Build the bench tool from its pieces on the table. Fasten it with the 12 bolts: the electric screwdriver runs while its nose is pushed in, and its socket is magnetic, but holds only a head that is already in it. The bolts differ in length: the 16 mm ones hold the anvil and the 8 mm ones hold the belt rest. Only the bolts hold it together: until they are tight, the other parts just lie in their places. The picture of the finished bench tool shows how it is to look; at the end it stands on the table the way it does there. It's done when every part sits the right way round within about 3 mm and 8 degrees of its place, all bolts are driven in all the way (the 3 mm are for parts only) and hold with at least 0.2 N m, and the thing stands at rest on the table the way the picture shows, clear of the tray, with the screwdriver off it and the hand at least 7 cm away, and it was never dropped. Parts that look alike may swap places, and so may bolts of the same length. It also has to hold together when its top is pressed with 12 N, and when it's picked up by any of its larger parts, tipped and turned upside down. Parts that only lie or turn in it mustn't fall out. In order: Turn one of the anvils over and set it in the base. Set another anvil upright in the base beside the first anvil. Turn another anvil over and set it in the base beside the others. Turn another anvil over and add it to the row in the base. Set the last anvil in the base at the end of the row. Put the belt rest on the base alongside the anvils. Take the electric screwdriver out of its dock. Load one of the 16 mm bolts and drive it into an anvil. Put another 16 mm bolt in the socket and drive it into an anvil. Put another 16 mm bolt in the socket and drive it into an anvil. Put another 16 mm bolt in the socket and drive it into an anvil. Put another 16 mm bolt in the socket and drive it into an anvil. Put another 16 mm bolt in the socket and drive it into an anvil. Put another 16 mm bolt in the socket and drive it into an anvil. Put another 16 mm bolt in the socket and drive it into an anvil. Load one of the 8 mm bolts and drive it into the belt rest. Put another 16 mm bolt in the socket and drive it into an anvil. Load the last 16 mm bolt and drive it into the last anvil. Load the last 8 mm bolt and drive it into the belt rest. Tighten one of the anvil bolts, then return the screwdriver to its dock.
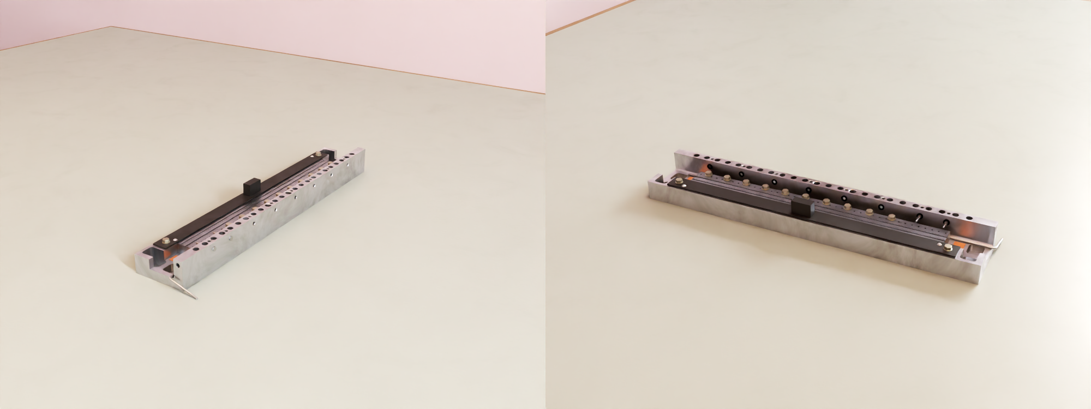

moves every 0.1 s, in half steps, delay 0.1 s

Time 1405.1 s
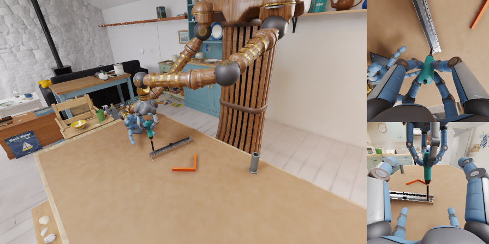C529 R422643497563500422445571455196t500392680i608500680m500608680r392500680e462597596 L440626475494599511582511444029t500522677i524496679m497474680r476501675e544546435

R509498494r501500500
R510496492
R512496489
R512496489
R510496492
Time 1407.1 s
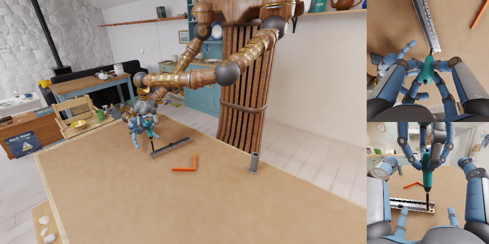C529 R431643485563500422445571455194t500393679i607500680m500607680r394500680e468602594 L440626475494599511582511444029t500522677i524496679m497474680r476501675e543546435

R525496474
R529496471e502500489
R529496471
R522498479
R517498486
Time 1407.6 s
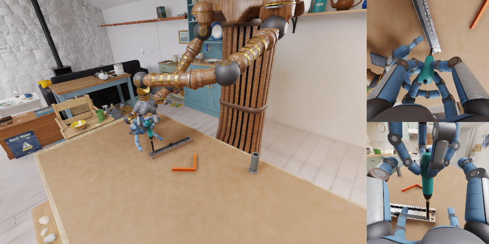C529 R438642478563500422445571455194t500393679i607500680m500607680r394500680e471604592 L440626475494599511582511444029t500522677i524496679m497474680r476501675e543546435

R509496492
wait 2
R504498501
hold
Lm500543470
Rt500507502i490500503m500490503r510500503
Rt500520504i470500505m500471505r529500505
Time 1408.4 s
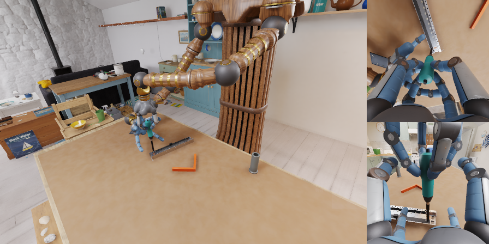C529 R439642477563500422445571456194t500393679i607500680m500607680r394500680e472605592 L440626475494599511582511444029t500522677i524496679m497474680r476501675e543546435

Rt500533504i450500504m500450504r550500504
Rt500535501i448500498m500448498r552500498
Rt500527498i461500494m500461494r539500494
Rt500530492i456500477m500456477r544500477
Rt500536485i467500480m500467480r533500480
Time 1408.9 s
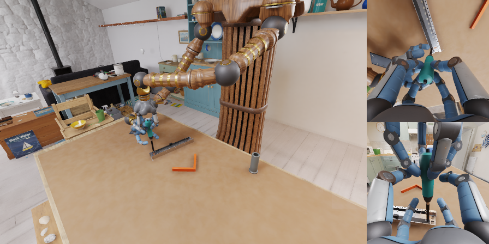C529 R439642477563500422445571456094t500435683i548500682m500548682r452500682e472605592 L440626475494599511582511444029t500522677i524496679m497474680r476501675e543546435

Rt500537484i471500482m500471482r529500482
Rt500531487i475499488m499477490r525501488 Li458501468
Rt500519494i475499488
Ri474498486m499476487r525502487 L504498499
Ri473497483m499475484r525502484 Lm501543470
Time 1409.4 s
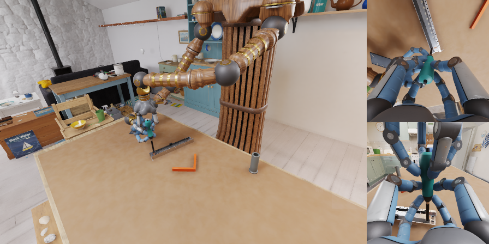C529 R439642477563500422445571456037t500469673i527503672m501526671r474499671e472605592 L440626475494599510582511444029t500522677i523495679m497474680r476502675e543546435

hold
hold
Li458503468
hold
hold
Rr526503484 Lr544498464
Rm498474483
Lm501543470
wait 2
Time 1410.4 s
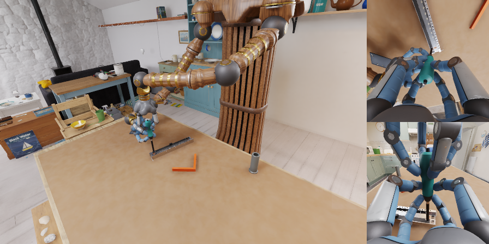C529 R439642477563500422445571456037t500469673i527503672m501526672r474499672e472605592 L440626475494599510582510444029t500522677i524496679m497474680r476502675e543546435

hold
R504498499r526504484
R504500499 L504502501
R504504499i472498482 L504504501
R504504499t500515492 L502504502
R506506499r525505483 L502506502
R506508499
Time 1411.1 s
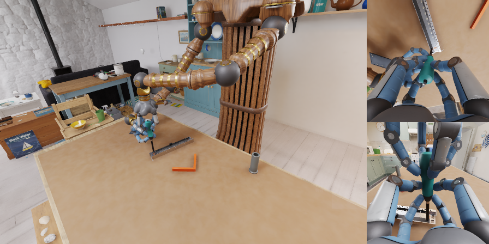C529 R439643477563500422445570455037t500469674i527503672m502525671r474498672e472604591 L440627475494599510582511444029t500522677i524496679m497474680r476502675e543546436

R504508499r525506484 Lm502543470
R504508499
Rt500516492 L504502499
Ri474497483m496476484r524508484 L504502499
R506504499 L502502502
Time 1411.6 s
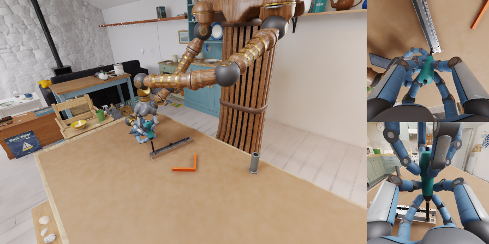C529 R439645477563500422445571455037t500468674i526503672m502524671r475498672e471604590 L440628475494599510582511444029t500522677i524496679m497474680r476501675e543547436

L502504502
R504506499 Li458503469r544497465
Rr524509484
Ri474496482
hold
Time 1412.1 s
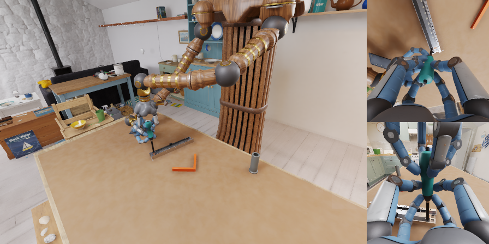C529 R439645477563499422445570455037t500468674i526503672m502524671r475497672e471604590 L440628475494599510582511444029t500522677i524496679m497474680r476501675e543547436

R506506499m495475483r524510484 L504504501
hold
hold
R504506499i474495482
Rt500515493i474495483r524511484
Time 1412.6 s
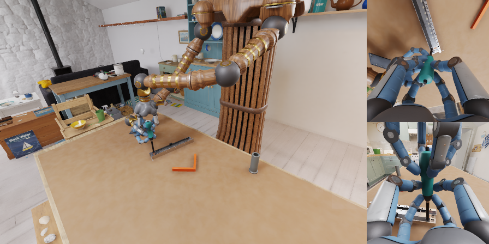C529 R439645477563499422445570455037t500468674i526503672m502524671r475497672e471604590 L440628475494599510582511444029t500522677i524496679m497474680r476501675e544547436

Rm494475483 L502504500
hold
R506506501
R506506501i474494483r524512484
Lm501543470
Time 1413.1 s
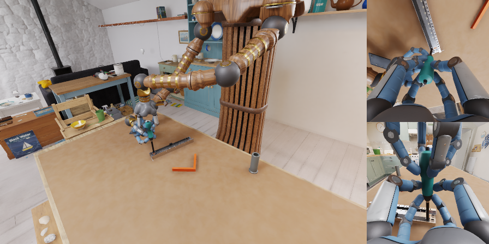C529 R439645477563499422445571455037t500468674i526503672m502524671r475497672e471604590 L440628475494599510582511444029t500522677i524496679m497474680r476501675e543547436

R506506499
R506508499
Ri473494482m493475483r524513485 L504504501
hold
Ri473493482m492475483
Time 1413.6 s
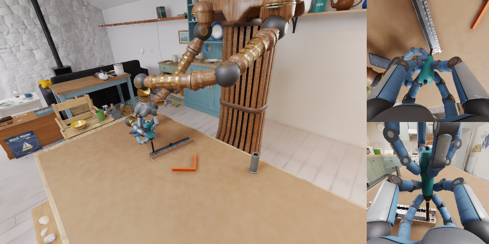C529 R439645477563499422445571455036t500468674i526503672m503524671r475497672e471604589 L440628475494599510582511444029t500522677i524496679m497474680r476502675e543547436

Rt501515493r524514484
Rt501515493
Rt501515493 Lm502543470
Rt501515493
R504508499t501515493
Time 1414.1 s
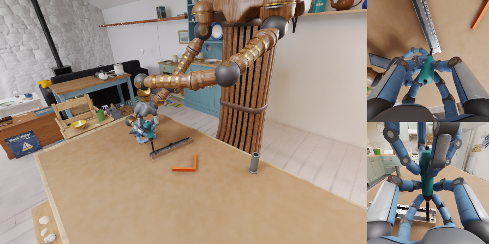C529 R439645477563499422445571455036t500468674i526503672m503524671r475497672e471604589 L440628475494599510582511444029t500522677i524496679m497474680r476502675e544547436

Rt501515493r524515484
Rt501515493i473493482m491475483
R504506501t501515493
Rt501515493
Rm490475482r524516483
Rt501515493i473492482
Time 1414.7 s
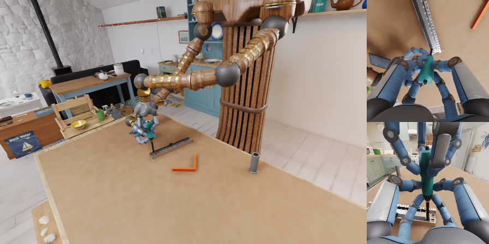C529 R439646477563499422445571455036t500468674i526503672m503523671r475497672e471604589 L440628475494599510582511444029t500522677i524496679m497474680r476501675e544547436

Rt501515493
Rt501515493
Rt501514493r524517483
Rt501514493e574534396 L502504500e524726640
Rt501514493i473491482
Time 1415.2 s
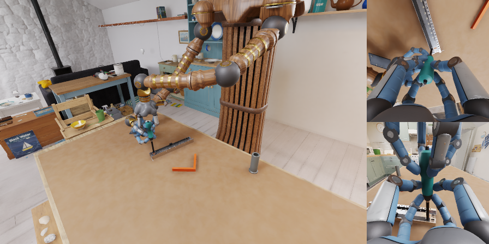C529 R439646477563499422445571455036t500468674i526503672m503523671r475497672e471604589 L440628475494599510582511444029t500522677i524496679m497474680r476501675e544547436

Rt500519490i477497486m498480488r523504486 Lt500471481i458504467m504545465r539498473
Rt500518491m499479487r524503485
Lt500472482
Ri476496485m497479487 Li457504467m503545466r539498474
Rt500518490i474497484m495480487r520503487
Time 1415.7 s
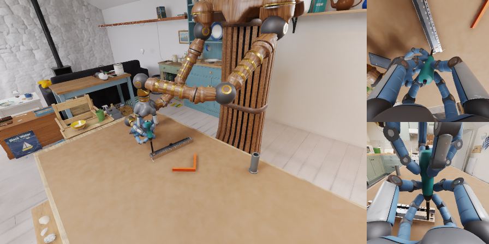C529 R438645476563500422444570455035t500469674i527503672m504523671r477497671e481608577 L440628475494599510582511444028t500523677i524497679m497475679r476502675e546575453

Ri473497483m494481488r520505488 Lm503544467
Ri474497483r520506487 Li458504468
hold
Rm493480487 Lm504545466r539497473
Ri474495483r518505488
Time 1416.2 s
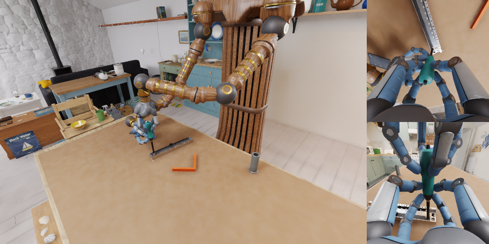C529 R439646476563499422445570455033t500470673i526505672m505523671r478496671e481609577 L440628475494599510582510444028t500523677i523495678m495475679r475504676e546575453

Rm492480486
Ri474494483
Li458505468m505545466
Rr518506488
Rm491480486 Lr540496473
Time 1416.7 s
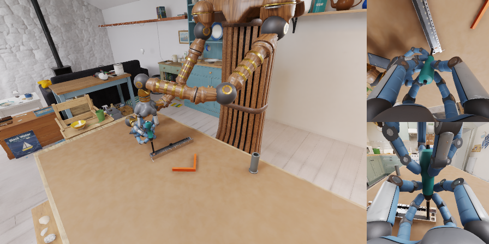C529 R439646476563499422445570455033t500470673i526505672m505523671r478496671e481609577 L440628475494599510582510444028t500523677i523496678m496475679r476503676e546575453

hold
Li458506468
Rt501516492
Rr518507488
Rt501516491i474493483m490479486 Lm505545467
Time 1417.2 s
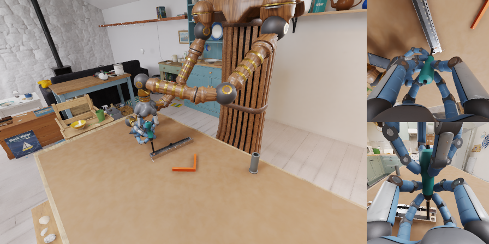C529 R439646476563499422445570455033t500470673i526505672m505523671r477496671e481609577 L440628475494599510582510444028t500523677i523496679m496475679r476503676e546575454

Rt501516491
Rt501516491
Rt501516491 Lr540496473
Rt501516491r518508488
Rt501516491i474493482 Lm506545466
Rt501516491m489479485
Rt501516491
Rt501516491i474492482
Rt501516491
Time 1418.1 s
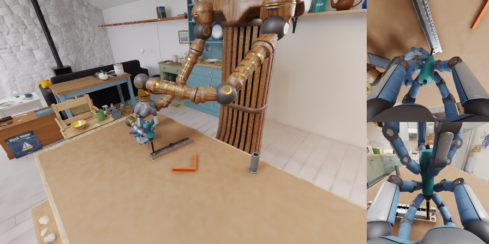C529 R439646476563499422444570455033t500470673i526505672m505523671r477496671e481609577 L440628475494599510582510444028t500523677i523496679m497475679r476502676e546575454

Rt501516491r518509488 Lr540495472
Rt501516491m488479486r518509489
Rt501511494i482496489m496486491r512504493
Rt500503499i496499498m498497498r503501498
Rt500499500i501500500m500501500r499500500
Rt500499500i501500500m500502500r498500500
Rt500499499i502500500m499503500r497500500 Lm503545467r539497473
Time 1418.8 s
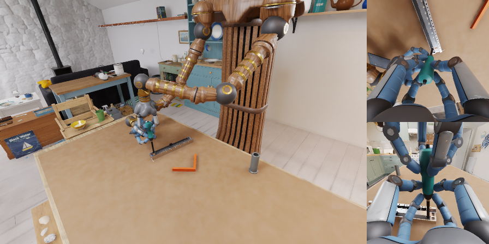C529 R439646477563500422445570455036t500468674i528505672m506523671r477496672e481609577 L440628475494599510582510444028t500523677i524497679m499475679r476501675e546575453

Rt500498499i502500500r497500500
Rt500493501i508499502m498510503r490501503 Li457503468
Rt500489504i514497505m497514506r485502505 Lr539498473
Ri514496505m497515506r485503505 Lm501545467
Rt500495503i509497504m497512504r489503504
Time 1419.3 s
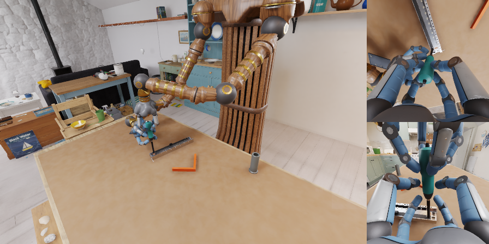C529 R439647477563500422445571455057t500458676i538503675m503535675r464497675e481609577 L440628475494599510582510444028t500523677i524498679m499475679r476501675e546575453

Rm498507503r493502503
Rt500499501i502499501m499504502 Li457502468r539499473
R502498502t500498501i502499501m499503501r497500501
R495498507
R487498517t500497500i504500500m500504500r496500500
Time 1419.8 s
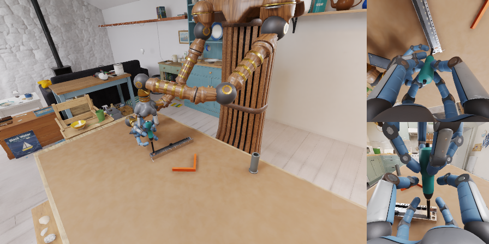C529 R439647477563500422445571455071t500455679i545500678m500545679r455500679e481609577 L440628475494599510582510444028t500523677i524497679m499475679r476501675e546575453

R478498529i503500500m500503500
R470500541t500497500i504500500m500503500r496500500 Lm501545467
R460500553t500496500i504500500m500504500r496500500
R457498558i504500500m500504500r496500500
R462496551t500496500i504500500m500504500r496500500 Li457502468
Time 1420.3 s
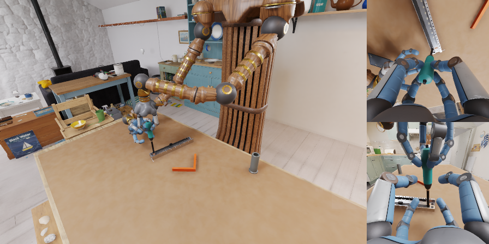C529 R430647488563500422445570455081t500449679i550500679m500550679r450500679e475606579 L440628475494599510582510444028t500523677i524497679m498475679r476501675e546575453

R468496544t500497500i503500500m500504500r497500500 Lr539499473
R476496534t500497500i503500500r497500500 Lm500545467
R483494526
R495496513 Li457502468
R501496504
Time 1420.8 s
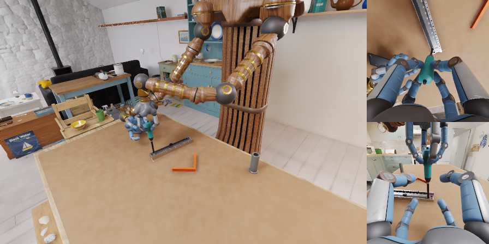C529 R422647498563500422445571455090t500445679i555500679m500554679r445500679e467600581 L440628475494599510582510444028t500523677i524497679m497475679r476502675e546575453

hold
hold
hold
hold
Li457502468
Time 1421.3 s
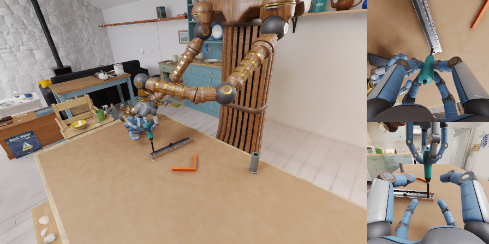C529 R422647498563500422445571455090t500445679i555500679m500555679r445500679e467600581 L440628475494599510582510444028t500523677i524496679m497475679r476502675e546575453

hold
hold
Lr540499472
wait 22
Rt500498501i504500501m500502501r497500501
Rt500486504i525500504m500514503r475500504 Lt501472482
Rt500467504i556500499m500534504r444500498 Lt501472482
Rt500459501i572500486m500544500r428500486 Lt501472482
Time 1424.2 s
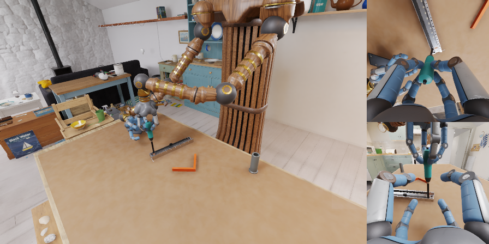C529 R422647498563500422445571455098t500441681i562500681m500558680r438500681e467600581 L440628475494599510582510444028t500523677i524496679m497475679r476502675e546575453

Rt500463496i557500481m500540496r443500481 Lt501472482
Rt500478496r470500486 Lt501472482
Rt500487497i516500489r485500490 Lt501472482
Ri512500491m500504499r489500491 Lt501472482
Rt500498500r491500493 Lt501472482
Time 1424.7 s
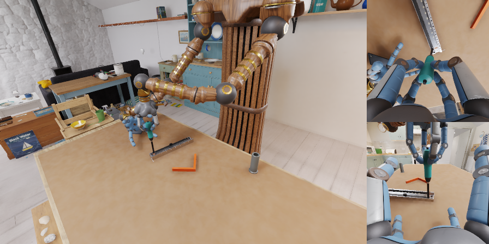C529 R422647498563500422445571455196t500391679i638500664m500608679r363500665e467600581 L440628475494599510582510444028t500523677i524496679m497475679r476502675e546575453

Rt500501500 Lt501472482
Lt501472482
Lt501472482
Lt501472482i457501469
Lt501472482
Lt501472482
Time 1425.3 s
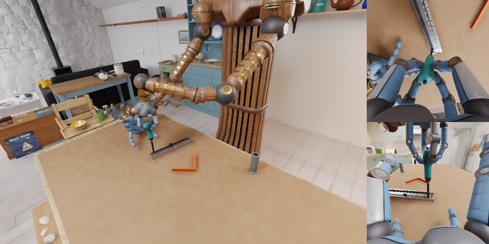C529 R422647498563500422445571455196t500390679i646500658m500610679r354500658e467600581 L440628475494599510582510444028t500523677i524496679m497475679r476502675e546575453

Lt501472482
Lt501472482
Lt501472482
Lt501472482
R503496503501500504500t500505500m500495500 L504500501t501472482
R498492511501498512500 L504494501t501472482
R494490518500498520500t500510500m500490500 L504488499t501472482
R488488523502498528500t500503501i499500501m500494502 L504482499t501472482
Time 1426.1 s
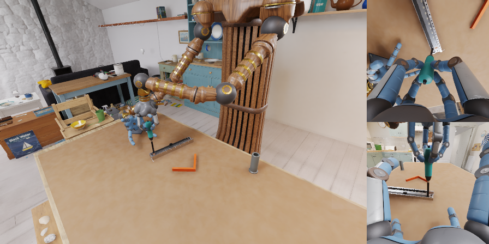C529 R421646499563504423441567455190t500395679i646500658m500605679r354500658e468601582 L440627475494599510582510443028t500523677i524496679m497475679r476502676e546575453

R486488530501496535500t500512503i496500503m500481504r503500503 L504466499r540499471
R485486534500494539500t500525503i494500505m500462503r506500505 L504444501500500502500t501472482
R483484536500494541500t500526502i492500506m500462501r510500508 L505430503t501471481i458502469
R483486536502492540500t500530498i492500506m500457495 L507416503t501471481
R485488534502490540500t500524495i492500506m500468490r508500506 L508406509t501471481i459503469m503544467r541497470e477456487
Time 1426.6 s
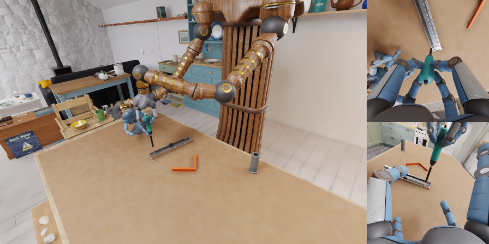C529 R416644508561527425423543453121t500424682i639500663m500564682r362500664e471604589 L441615476494599510582511444028t500523677i523496678m496475679r475503676e545573452

R485490534502488540500t500494496i509500493m500521497r491500493 L508402521t501471481e476436472
R485490534504488538500t500489499m500527501 L509406531t501471481e476418462
R485490534504486538500t500489500 L512408536t501471481e478408462
R486492532504484538500t500512500i503500497m500494500 L513410542t501471481e478402466
R485492534504482538500t500508500m500494500r497500497 L513410542e479394470
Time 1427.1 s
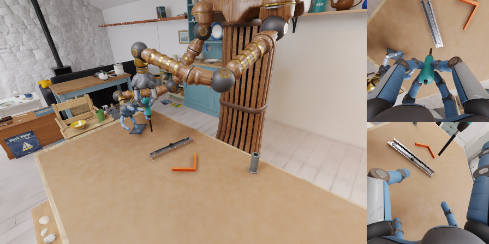C529 R410643517555551433418514444124t500428679i646500658m500571679r356500660e472605594 L442590483494599509582511444028t500523677i523496678m496475679r476503676e541556444

R483496534506482536500t500503500m500496500r498500498 L513410542e480388474
R480496533506480536500t500502500m500495500 L513410540e480394484
R484498532507478535500t500507500m500490500e488492519 L512414538e481412496
R485498534507478535500t500501500m500498500 L512418536e484418501
R485502534509478533500t500510498i497500503m500486497r499500499 L511428532i459503470e487428505
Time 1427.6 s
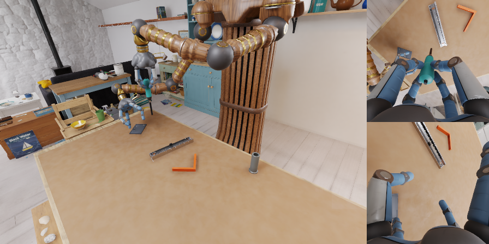C529 R404643527545571446430490430100t500439679i646500657m500559679r357500660e471605599 L445568494494599509582511444028t500523677i523496678m496475679r476503676e536529437

R486504532509476533500t500523494i493500506m500470490r502500502 L510440527
R484504532509474533500t500525493i493500506m500466489r506500505 L508454521504500499500m503544467e488468511
R486510532511474530500t500534488i492500506m500457481r508500506 L507468513e493470508
R484508532512474528500t500523489i492500506m500475485r510500507e494494511 L506478507
R484508532514472528500t500494501i507500494m500509496r490500491 Le497488505
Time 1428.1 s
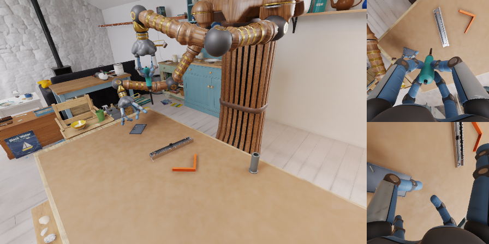C529 R399646537532586461454478414023t500474669i638500664m500516664r366500668e472604603 L446555500494599511582511444028t500523677i524496679m497475679r476503676e534515438

R487514533514472528500t500491498m500518502r484500486e497504513 Lr541497469
R485510534514472528500t500493497 L504492499e497492503
R487516533516472525500t500499494m500499501r491500492
R482510532518470525500t500504497
R484514532517470523500t500509499m500490500
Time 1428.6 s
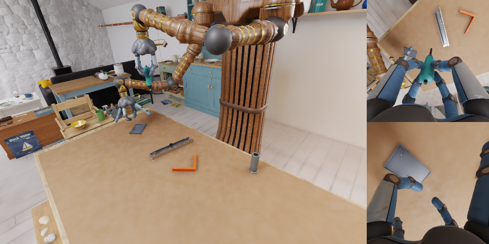C529 R393651547517597480484482403038t500469663i645500658m500527663r358500661e472605608 L446555501494599511582511444028t500523677i524496679m497475679r476503676e535514438

R485516534519470521500t500513500m500495500r496500496
R486522532518470519500t500512500m500491500
R488530529516474517500t500510500m500495500
R494538520513482514500t500505500m500495500
R500546510508490509500t500502499m500496498
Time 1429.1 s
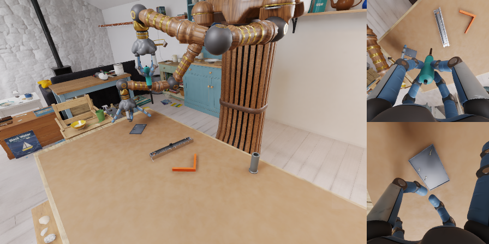C529 R388658556502600498513497401011t500486663i646500658m500516663r359500662e474606611 L446555501494599511582511444028t500523677i524496679m497475679r476503676e535514438

R502544502t500506495i495500504m500489493r498500498
R504532499t500510492i492500506m500483488r502500502 Lr542497469
R504518501t500509493i492500506m500486489r506500504e498494500
Rt500506497i492500506m500492494r507500505
Rt500496504i506500495m500506505r493500493 Lm502544468
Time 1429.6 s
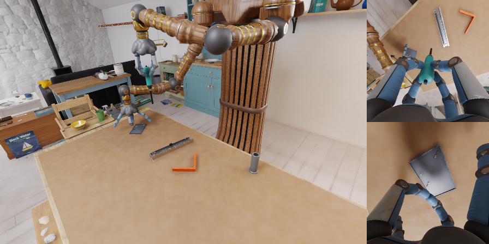C529 R388667557500600500516500401000t500492659i638500664m500506658r364500666e477607611 L446555501494599511582511444028t500523677i524496679m497475679r476503676e535513438

Ri508500494r489500491
hold
Ri504500497m500502502
R502498500
R499498496 B498500500
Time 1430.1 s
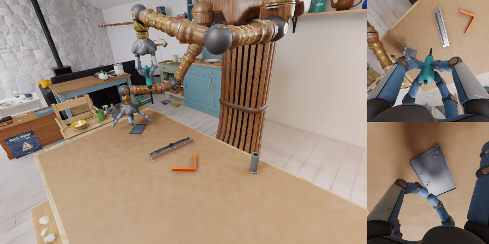C529 R388667557500600500516500401005t500488663i646500658m500512663r355500658e477607612 L446555501494599511582511444028t500523677i524496679m497475679r476503676e535513438

R496496493 B496500500
R494496493 B494500500
R492496490 B492500500
R489498486 Lr542496468 B489500500
R486498483 B488500500
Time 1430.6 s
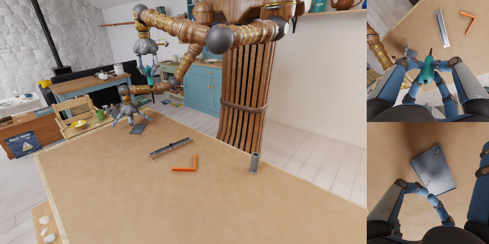C529 R387667556500600500516500401005t500488663i646500658m500512663r355500658e476606612 L448555503494599511582511444028t500523677i524496679m497475679r476503676e536513439

R484496483 B487500500
R481496479 B486500500
R481498479 B485500500
R481496479 B484500500
R481496479 B484500500
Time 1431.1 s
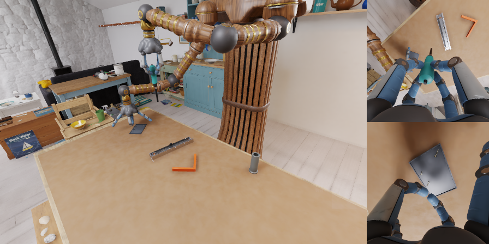C529 R387667556500600500516500401005t500488663i646500658m500512663r355500658e475602614 L454555508494599511582511444028t500523677i524496679m497475679r476502676e542513445

R481496479 B485500500
R483496479 B486500500
R484498481 B487500500
R484496483 Li459503471 B488500500
R489496486 B489500500
